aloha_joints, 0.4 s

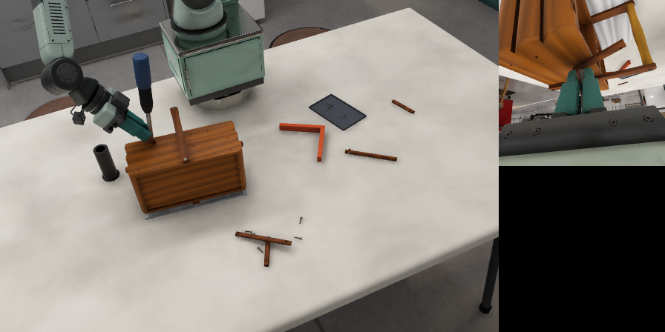R joints 86 52 42 107 2 52 -123, 317 -287 189, 23 59 -77, -94 34 -2, 10. Camera 1240 -337 920, -67 22 -70, 39 92 -8
[1.505, 0.902, 0.736, 1.869, 0.032, 0.899, -2.139, 0.11]

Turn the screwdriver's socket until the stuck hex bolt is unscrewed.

[1.409, 0.957, 0.737, 1.738, -0.091, 1.092, -2.239, 0.00]
